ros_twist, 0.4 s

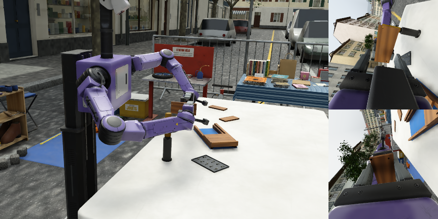R 483 -7 961, 0 100 -1, 0 -1 -100, 58. L 458 52 965, 0 -100 0, 0 0 -100, 70. Base. Camera 635 -1515 1392, -18 94 -28, 98 19 3

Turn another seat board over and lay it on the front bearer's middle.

right_twist: {linear: {x: 0.000, y: 0.000, z: 0.000}, angular: {x: 0.00, y: 0.00, z: 0.00}}
right_gripper: {position: 0.048}
left_twist: {linear: {x: -0.015, y: -0.060, z: -0.008}, angular: {x: -0.01, y: 0.02, z: 0.00}}
left_gripper: {position: 0.070}
cmd_vel: {linear: {x: 0.000, y: 0.000}, angular: {z: 0.000}}
